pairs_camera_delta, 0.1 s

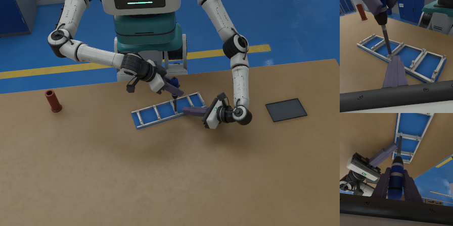R 33 -93 1360, 63 29 72, -35 -72 59, 30. L 69 -10 1449, -79 -8 61, 48 -70 53, 0. Base. Camera 1920, -5 -62 -78

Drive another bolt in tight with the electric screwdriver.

R: position x=+0 y=-8 z=-9 rotation rx=+0.3 ry=+0.0 rz=+0.1 grip=-30 | L: position x=+1 y=+2 z=+4 rotation rx=+0.0 ry=+0.6 rz=-0.7 grip=+1 | base forward=+0 left=+0 turn_left=+0.0
